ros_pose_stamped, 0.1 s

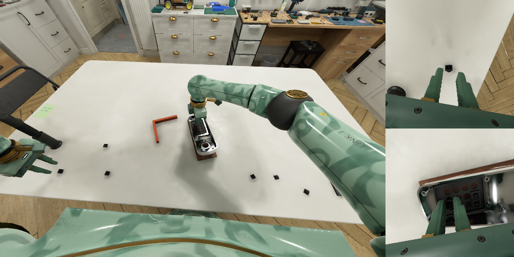R 556 9 802, 0 0 -100, -96 -29 0, 15. L 276 558 828, 0 0 -100, -100 0 0, 24. Base. Camera 158 5 1311, 57 4 -82, 7 -100 0
right_pose: {position: {x: 0.5561, y: 0.0089, z: 0.8018}, orientation: {x: 0.804, y: -0.595, z: 0.001, w: 0.002}}
right_gripper: {position: 0.0147}
left_pose: {position: {x: 0.2757, y: 0.5578, z: 0.8282}, orientation: {x: -0.707, y: 0.707, z: -0.001, w: 0.001}}
left_gripper: {position: 0.0245}
base: {forward: 0.0000, left: 0.0000, turn_left: 0.000}

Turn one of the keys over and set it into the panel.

right_pose: {position: {x: 0.5565, y: 0.0082, z: 0.7971}, orientation: {x: 0.804, y: -0.595, z: 0.001, w: 0.002}}
right_gripper: {position: 0.0097}
base: {forward: 0.0000, left: 0.0003, turn_left: 0.000}
